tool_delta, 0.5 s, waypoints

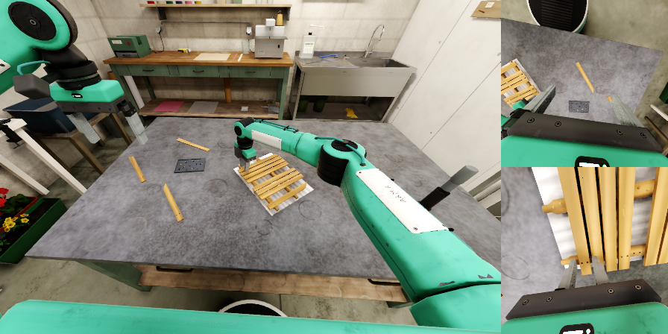R -28 554 582, -4 100 -3, 55 0 -84, 30. L -313 223 332, 0 100 0, -100 0 5, 110. Base. Camera 599, 0 69 72, 100 0 0

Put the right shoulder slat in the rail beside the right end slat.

R538500469 L500500500 B500500500
